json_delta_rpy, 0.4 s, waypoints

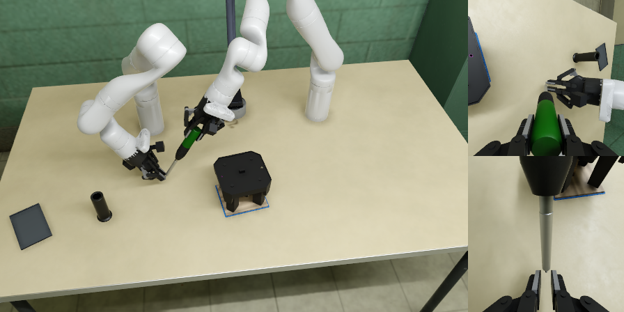R 359 -293 65, 1 51 -86, 100 -1 0, 14. L 359 -162 239, -1 -51 -86, 0 -86 51, 31. Camera 1292 -143 1121, -68 7 -73, 12 99 -1

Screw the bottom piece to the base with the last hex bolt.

{"right": {"position": {"x": 0.1, "y": -0.3, "z": 0.0}, "rotation": {"roll": 0.1, "pitch": 0.0, "yaw": 0.0}, "grip": 0.12}, "left": {"position": {"x": 0.2, "y": 0.1, "z": 2.1}, "rotation": {"roll": -0.2, "pitch": 0.0, "yaw": -0.3}, "grip": 0.00}}
